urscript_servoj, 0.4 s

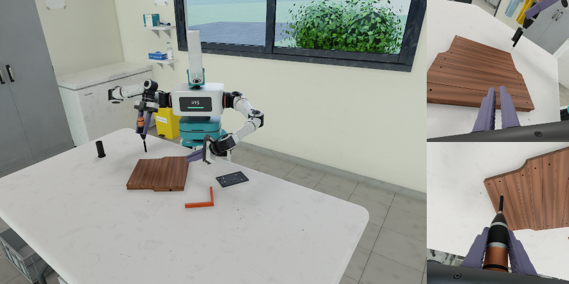R joints 114 49 -82 116 -96 103 -98, 480 -238 222, 50 -16 -85, 31 95 0, 36. L joints 86 29 -90 58 -32 76 -49, 545 28 100, -22 -84 -49, -86 -8 51, 10. Torso joints 197. Base. Camera 1914 384 875, -89 -14 -44, -14 99 -4
servoj([1.9963, 0.8581, -1.4351, 2.0321, -1.6683, 1.8022, -1.7162]) # right
rq_move(183) # right
servoj([1.5058, 0.5051, -1.5655, 1.0160, -0.5593, 1.3215, -0.8589]) # left
rq_move(235) # left
set_torso([0.197])
set_base([0.000, 0.000, 0.0000])

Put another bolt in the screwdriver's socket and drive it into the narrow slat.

servoj([2.0005, 0.9533, -1.5133, 2.1274, -1.7133, 1.8410, -1.5351]) # right
rq_move(255) # right
servoj([1.6561, 0.5469, -1.7218, 1.0533, -0.6568, 1.3596, -0.4385]) # left
set_torso([0.199])
set_base([0.000, 0.000, -0.0001])
